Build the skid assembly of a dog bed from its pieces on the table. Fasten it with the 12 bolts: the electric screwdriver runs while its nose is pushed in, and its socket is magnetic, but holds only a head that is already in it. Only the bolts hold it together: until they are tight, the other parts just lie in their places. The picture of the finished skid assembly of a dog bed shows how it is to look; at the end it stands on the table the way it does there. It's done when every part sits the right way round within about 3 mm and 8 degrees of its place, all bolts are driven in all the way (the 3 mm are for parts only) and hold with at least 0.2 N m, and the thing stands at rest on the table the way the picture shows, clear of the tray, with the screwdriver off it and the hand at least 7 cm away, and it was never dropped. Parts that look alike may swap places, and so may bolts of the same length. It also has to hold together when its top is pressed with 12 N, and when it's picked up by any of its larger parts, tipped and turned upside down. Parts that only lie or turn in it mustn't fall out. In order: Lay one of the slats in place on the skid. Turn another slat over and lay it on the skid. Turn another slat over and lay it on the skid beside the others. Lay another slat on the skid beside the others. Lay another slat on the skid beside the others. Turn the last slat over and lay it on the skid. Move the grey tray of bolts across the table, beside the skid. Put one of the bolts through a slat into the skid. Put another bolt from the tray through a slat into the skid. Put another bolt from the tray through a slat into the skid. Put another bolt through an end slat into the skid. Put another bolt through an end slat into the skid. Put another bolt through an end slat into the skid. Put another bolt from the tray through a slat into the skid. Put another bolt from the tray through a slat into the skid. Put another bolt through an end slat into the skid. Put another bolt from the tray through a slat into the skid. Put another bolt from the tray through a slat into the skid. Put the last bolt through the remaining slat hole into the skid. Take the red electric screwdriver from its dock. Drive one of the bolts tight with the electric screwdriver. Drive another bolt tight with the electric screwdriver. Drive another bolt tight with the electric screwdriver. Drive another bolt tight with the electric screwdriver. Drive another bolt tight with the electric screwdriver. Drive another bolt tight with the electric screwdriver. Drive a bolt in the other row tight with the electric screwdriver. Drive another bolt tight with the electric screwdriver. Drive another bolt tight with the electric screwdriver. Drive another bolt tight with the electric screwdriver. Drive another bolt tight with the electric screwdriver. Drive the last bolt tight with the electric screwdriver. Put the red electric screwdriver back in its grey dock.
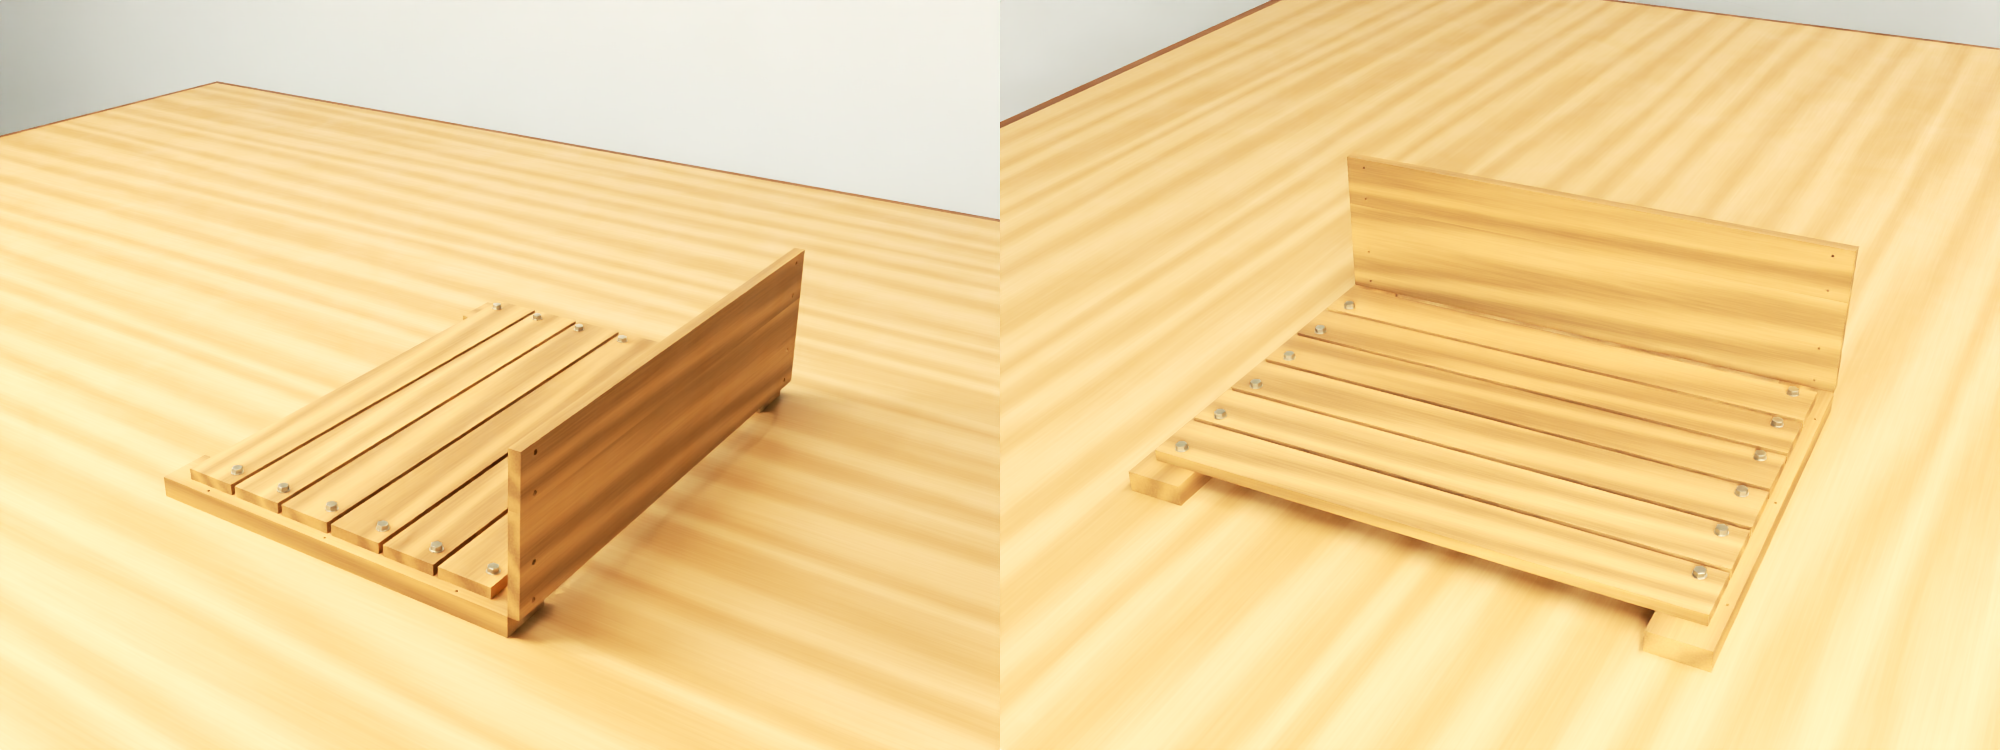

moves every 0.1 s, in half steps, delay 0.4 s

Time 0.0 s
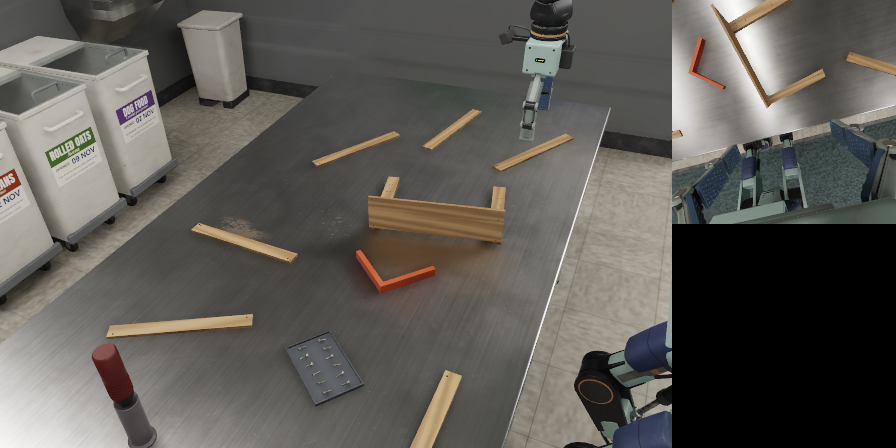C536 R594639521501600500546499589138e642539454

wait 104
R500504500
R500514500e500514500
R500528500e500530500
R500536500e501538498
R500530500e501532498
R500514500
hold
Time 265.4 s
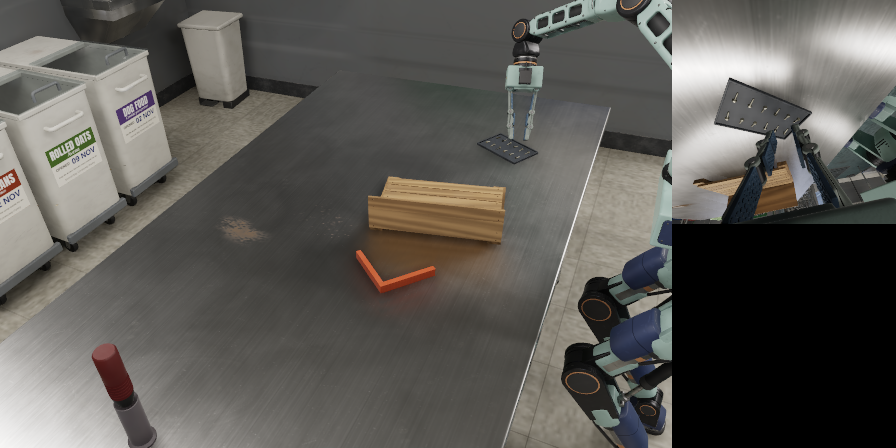C536 R619699622484580442596500474028e674608594

R506500500481530513500
R506504500481530513500
R506504500481530513500
R508506501482530515500
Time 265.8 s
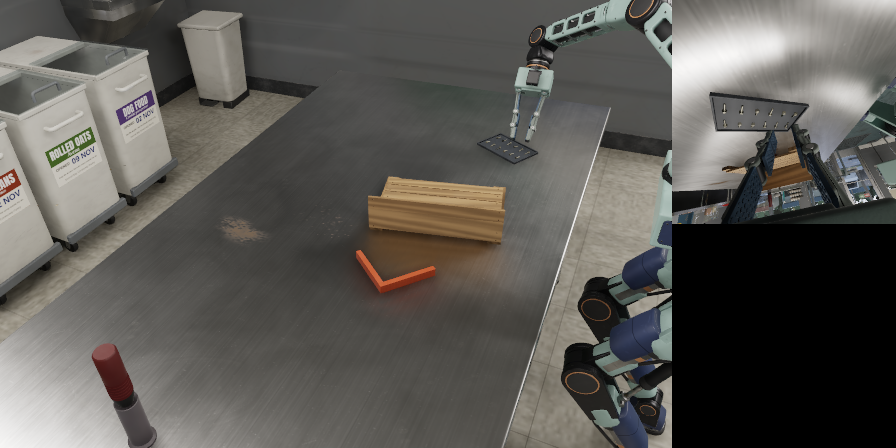C536 R621699622468570436589500455028e680613595

R509508499484528516500
R509510499484528516500
R507512498487526515500
R506514500489522513500
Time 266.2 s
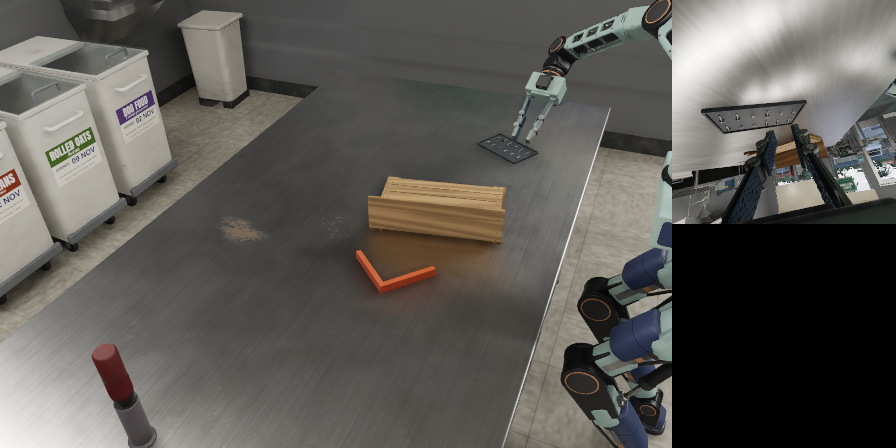C536 R622700622445555437576500435028e694618595

R502518501496512507500
R500516500
R500508500
hold
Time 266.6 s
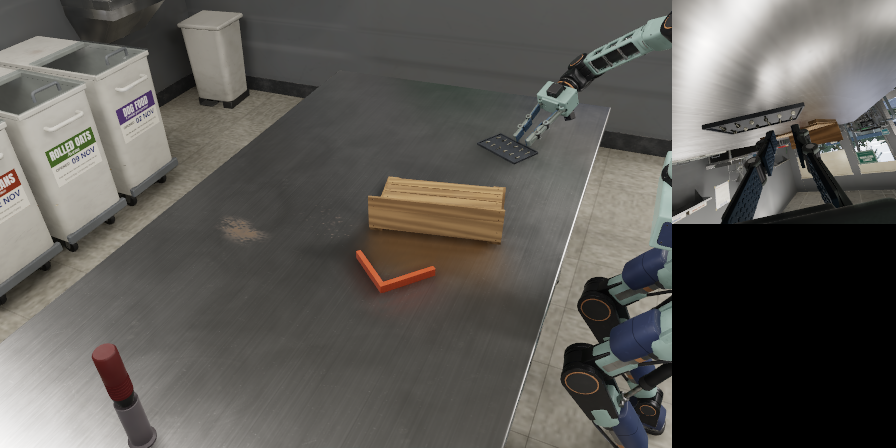C536 R624702621429543443563500422028e702622594

R500502500
hold
hold
hold
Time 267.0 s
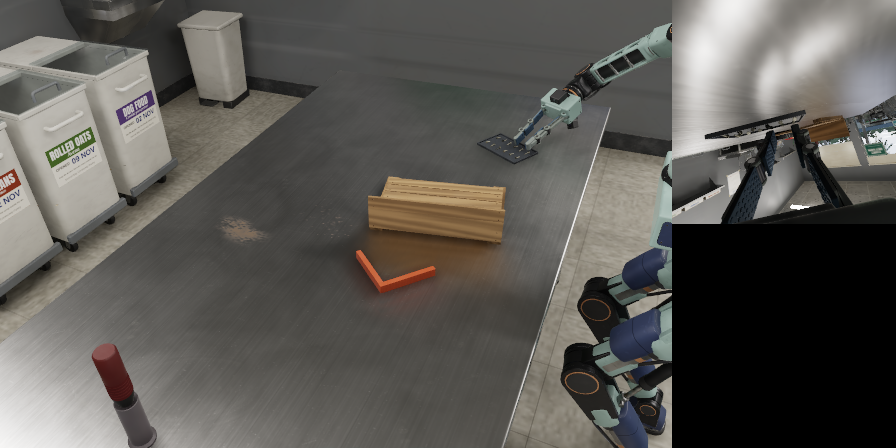C536 R624705621425539446558500419028e705625594

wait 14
R500500500500500500482
R500502500
R498504499
R498504499
R500506500
R500508500
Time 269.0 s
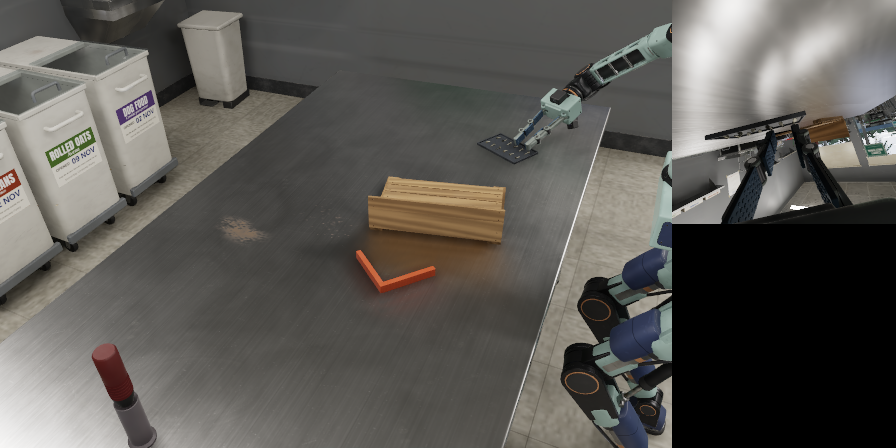C536 R624705621425539446558500419024e705625594

R500510500
R500508500
R500506500
R500504500
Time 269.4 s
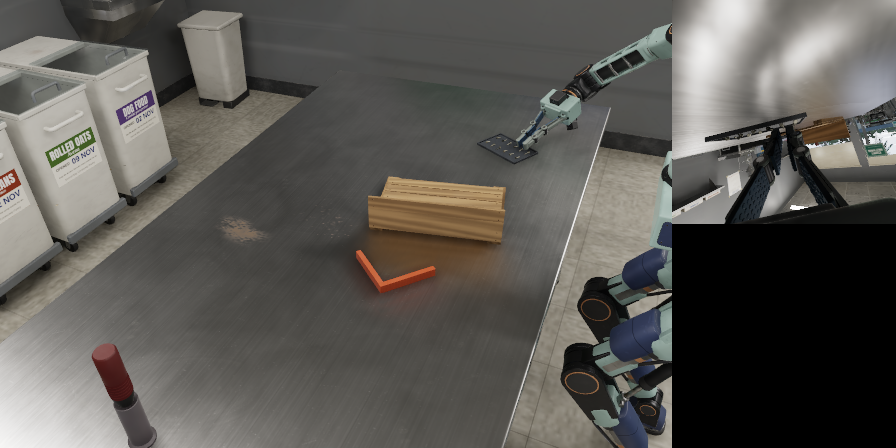C536 R624706621425539446558500419010e705625594

R500502500498500499490
hold
R500502500500500500500
R500502500502500501500
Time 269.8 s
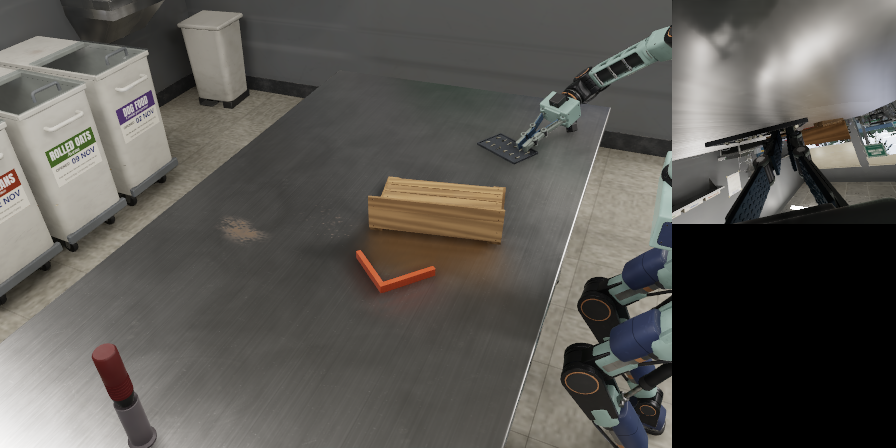C536 R624707621425539446558500419010e704627594

hold
hold
hold
hold
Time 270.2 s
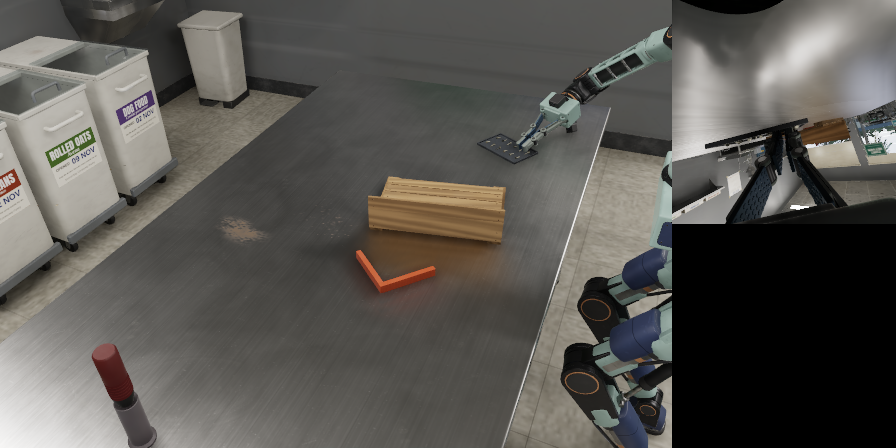C536 R624708621425539446558500419006e704627594

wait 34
R500500500
R500490500
R497480495501500498500e510480495
R488474479507500492500
R477474461512500483500
R472478446517500474500
R468482437520500471500
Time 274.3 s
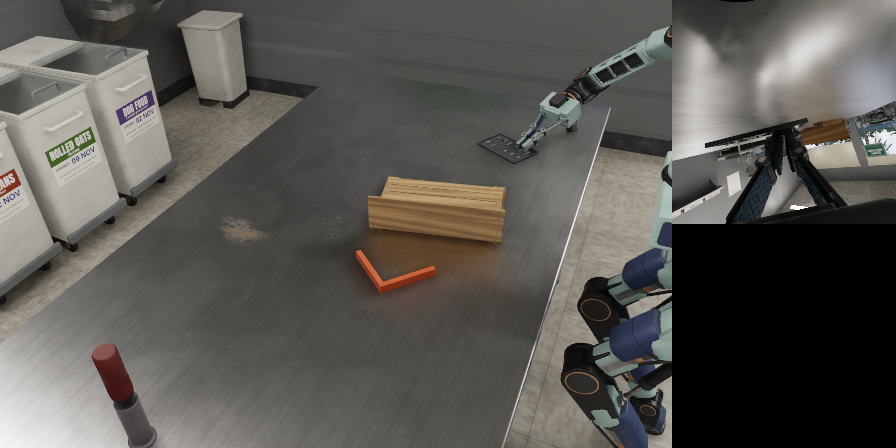C536 R624707621425539446558500419006e705626594

R469486435520498471500
R469488435520498471500e461398466
R468490432520500471500
R466490432521500469500
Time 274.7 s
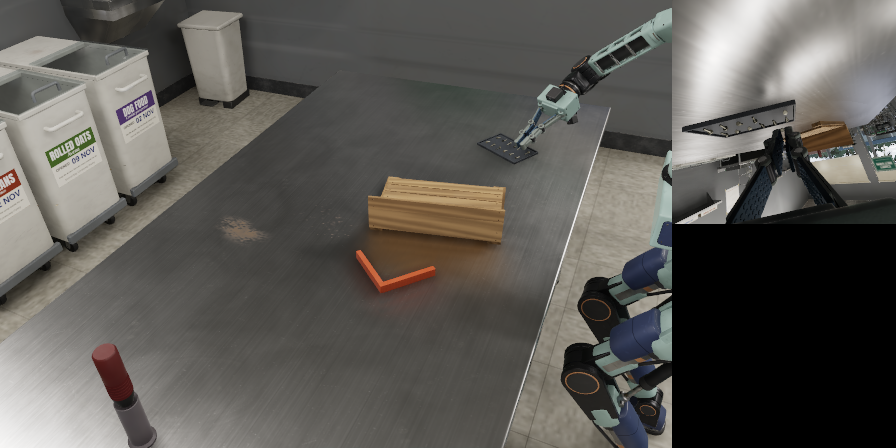C536 R620702614430552450558500419006e705609591

R465492435521500469500
R461494434521498469500
R462494432521498469500
R464494431520500471500
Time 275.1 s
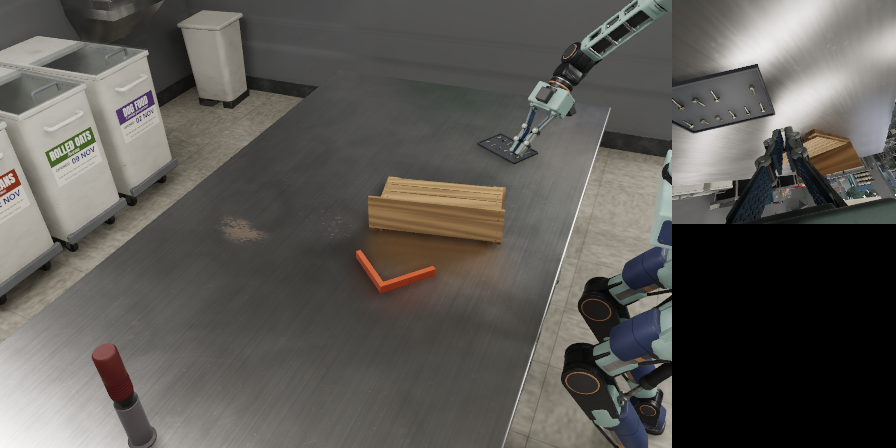C536 R612699597446575462558500419006e693581580

R466494432520500471500
R467496436521500469500
R465496435521500469500
R463494435521500469500e408478408
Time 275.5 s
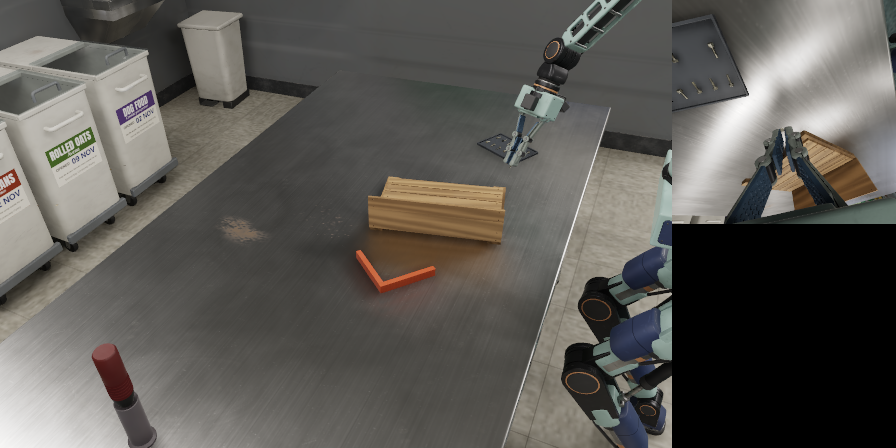C536 R604697583465590475559500419006e672565566

R463496433521500469500
R465500434521500469500
R465502435522500472500
R466504438522500473500
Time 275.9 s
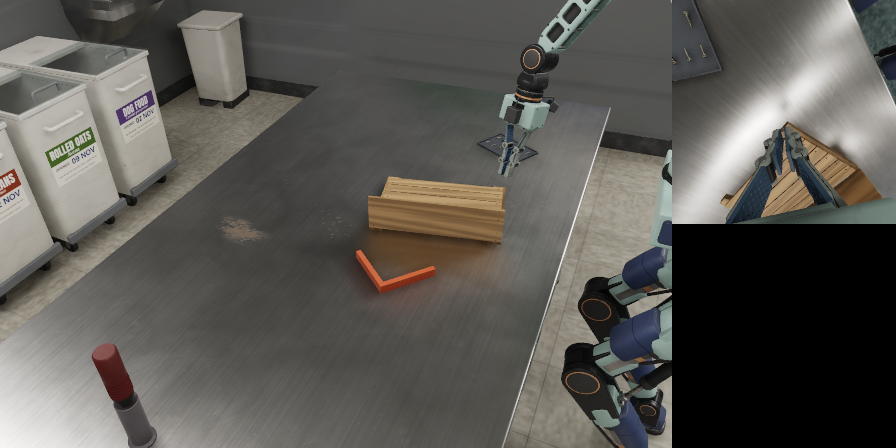C536 R597696569486598489558499419006e650557547

R472510446516500478500
R478518459513500481500
R489522477
R499520491
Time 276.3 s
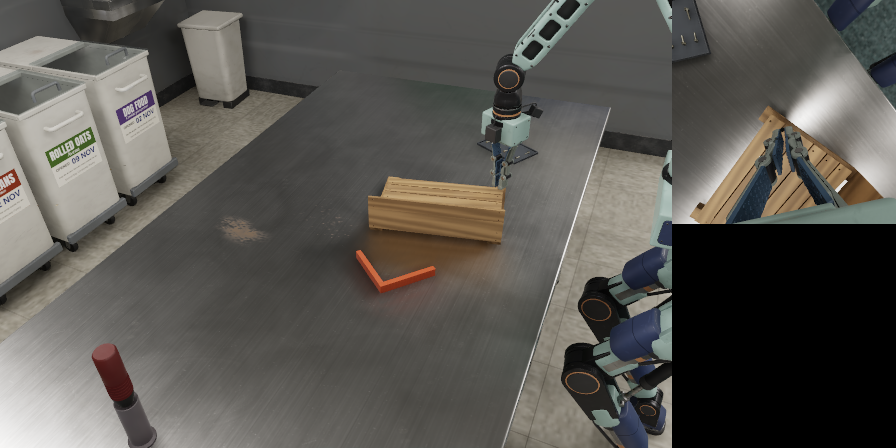C536 R589696555508600505558500419006e633559530

R503512499
hold
hold
hold
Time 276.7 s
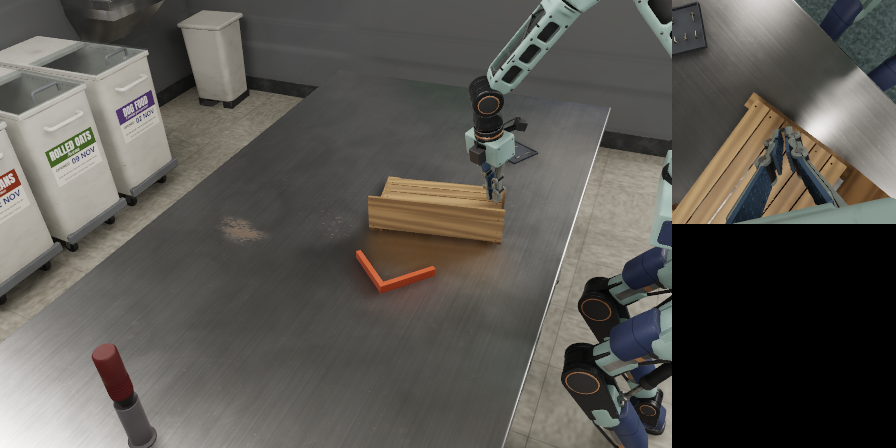C536 R585700548519597513558500419006e625564525

hold
hold
hold
hold
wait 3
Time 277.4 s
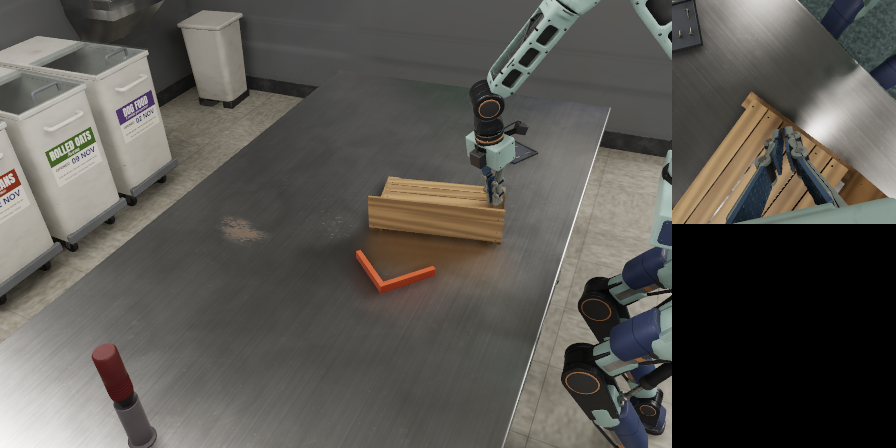C536 R585701548519597513558499419006e625564525

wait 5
R501502498496500501500
R501506498493500502500
R500506500
R500504500496500501500
R500502500496500499500
R500502500499500496500
R500502500502500494500
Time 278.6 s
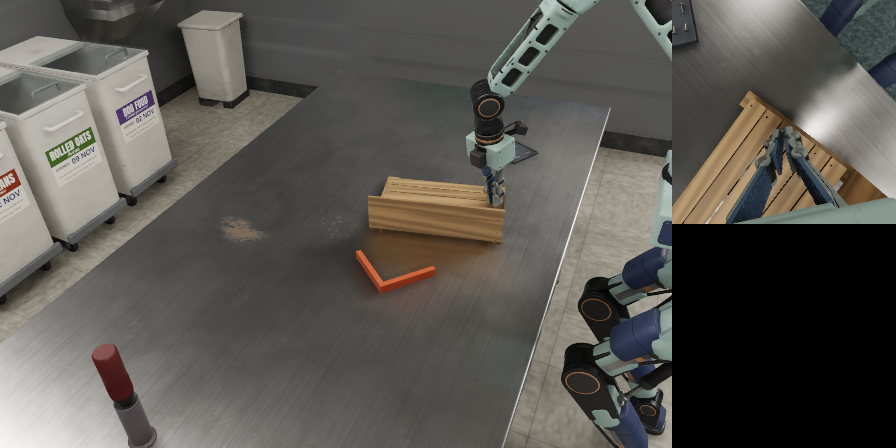C536 R585702547518598510558497419006e625564527

R502502501506500496500
R502502501508500501500
R502502501507500504500
R502500501504500508500
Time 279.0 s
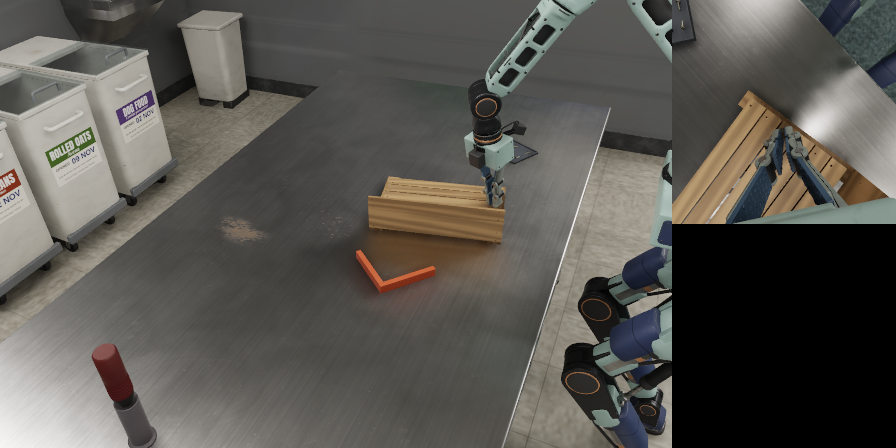C536 R585702547520598509558495419006e624565528

R499500502499500508500
R499502502496500507500
R500502500492500504500
R500502500492498499500
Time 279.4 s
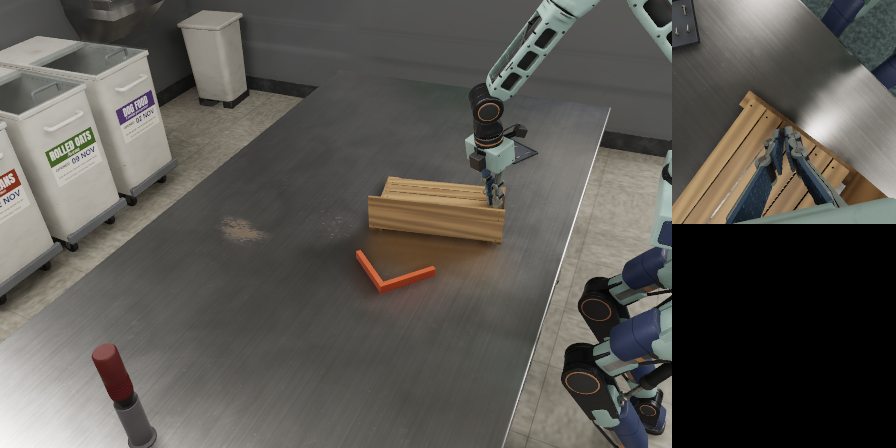C536 R585702547517598513558501419006e624564525

R500502500493498496500
R498502499496500492500
R501502498500500494500
R501502498505500497500
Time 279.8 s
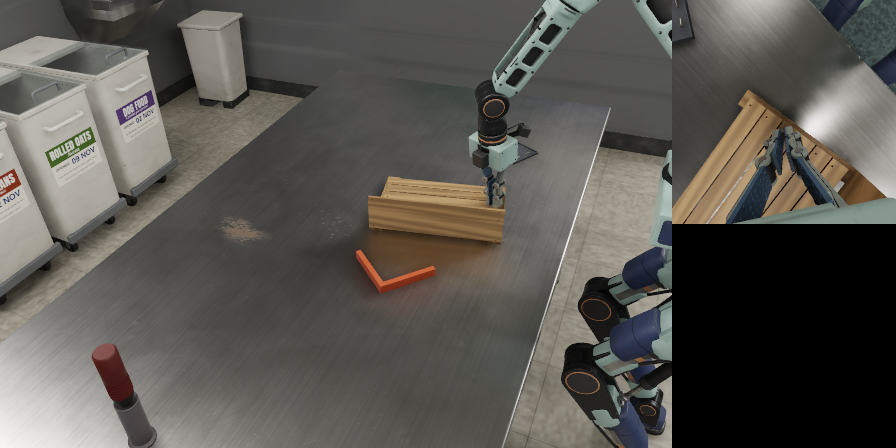C536 R586703548515599508559498419006e626563528

R501502498506500500500
R500504500
hold
hold
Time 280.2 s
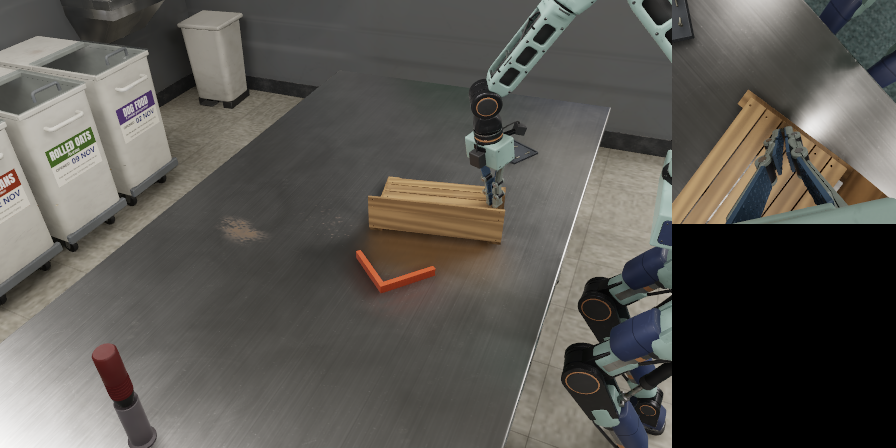C536 R585702548518598509559496419006e625565528

hold
hold
hold
Re479502432
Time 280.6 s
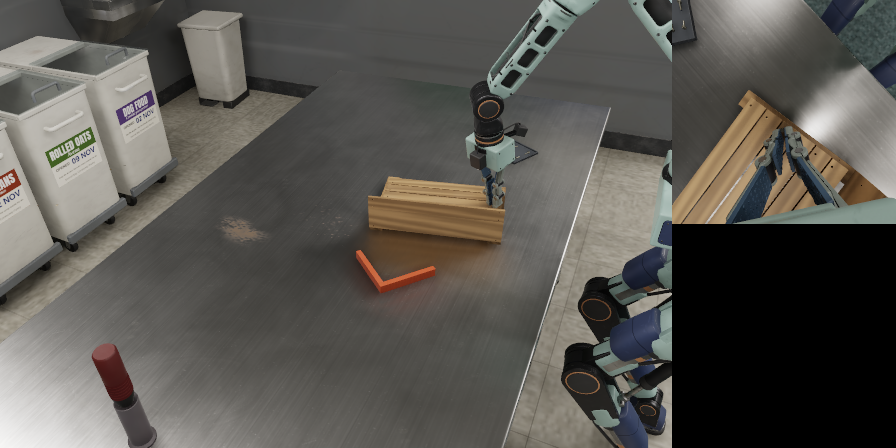C536 R585702547518598510559498419006e624564527

hold
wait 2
R500504500500500500500
hold
hold
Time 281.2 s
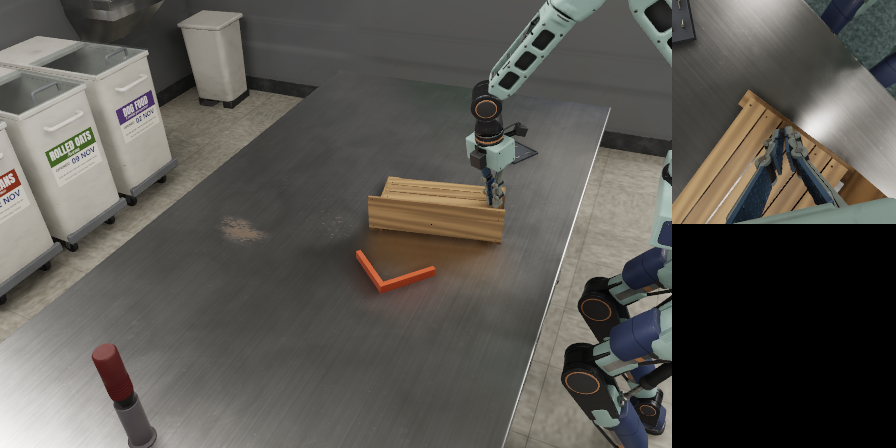C536 R585702547518598510559498419006e622565519

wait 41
R500504500500500500514
R500504500500500500505
hold
hold
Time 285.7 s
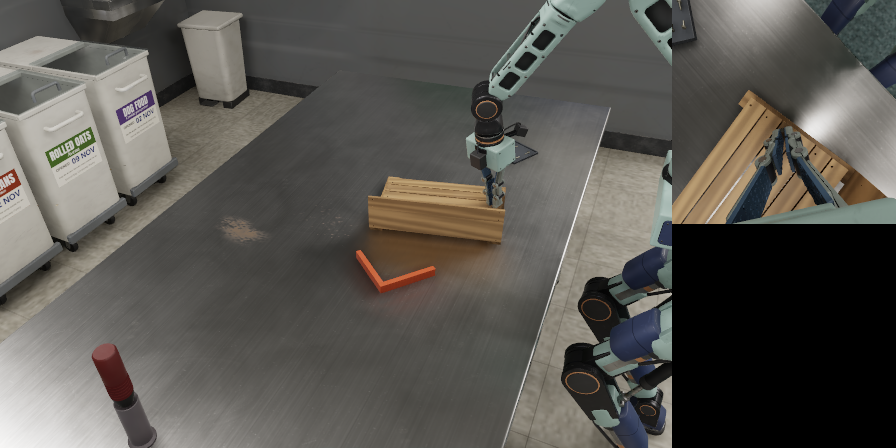C536 R585702547518598510559498419006e622565518

R500502500
R500498500
R500490500
R498484499
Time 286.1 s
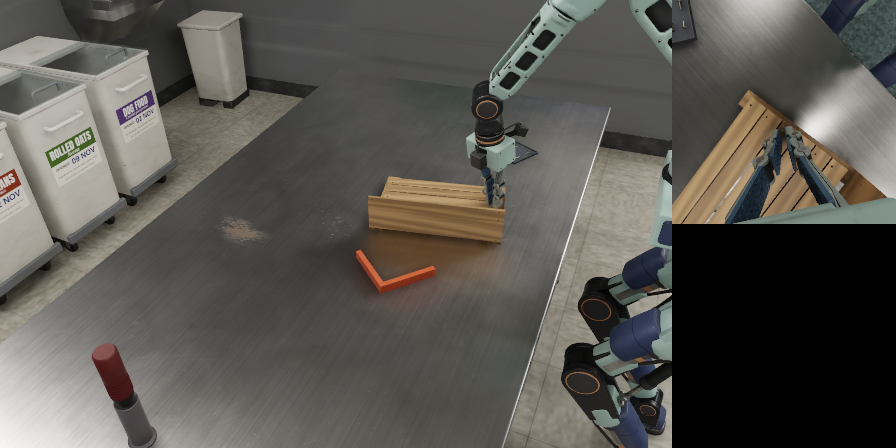C536 R585702547517598510559498419011e622564518

R497482501
R502482520493502508500
R511484542488502517500
R520488559484504524500
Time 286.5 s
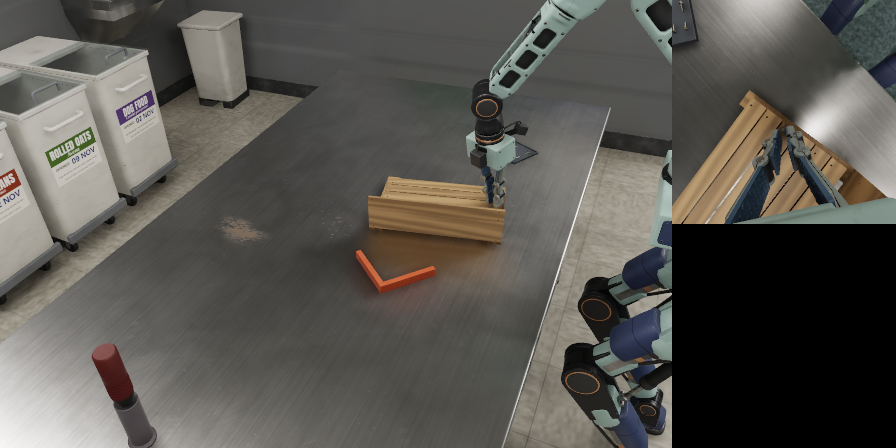C536 R585701547517598510559498419011e623564518

R521492564480504527517
R521494570480504529500
R522496573480504529500
R522498573481504532500
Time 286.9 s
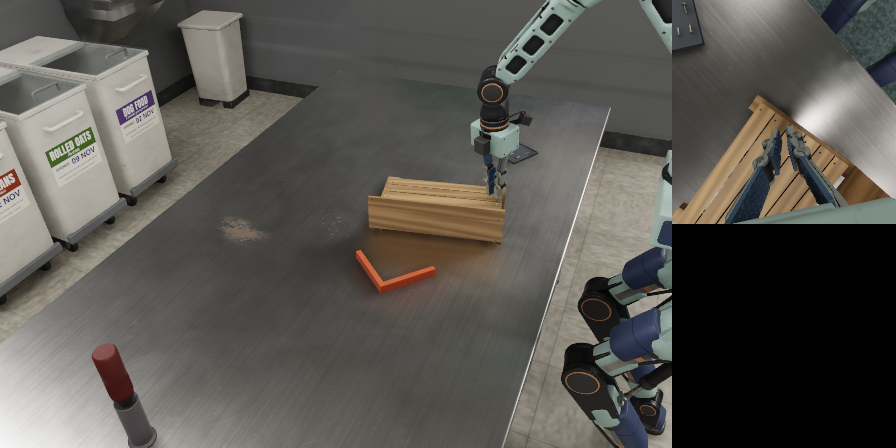C536 R587697553509599504558498419011e628561522

R521500570481504532500
R523502571482504530500
R523502571482504530500
R523502571481504532500e583542591
